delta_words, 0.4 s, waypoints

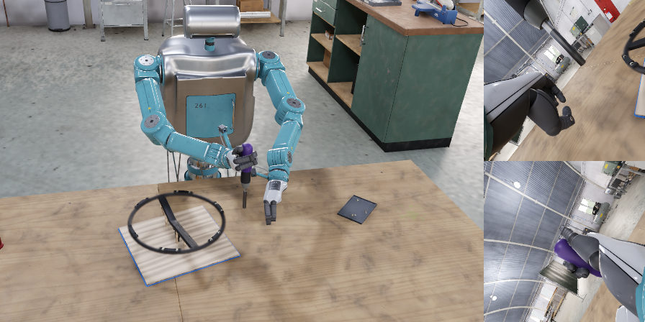R 99 713 1210, 87 -42 -25, -29 -3 -96, 0, tips 67 95 78, 21 30 76, 5 28 63. L 132 955 1197, 0 91 -42, 15 41 90, 3, tips 17 -33 107, 18 -60 108, 6 -43 74. Base. Camera 1093, 3 52 85, 100 -5 0

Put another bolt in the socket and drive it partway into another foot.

R left 1 near 2 tipaway 0t497500502i501501489m501505494 L left 1 down 1 near 1 tipaway 0 open 1t500500500i500499500m500500500 B499507500
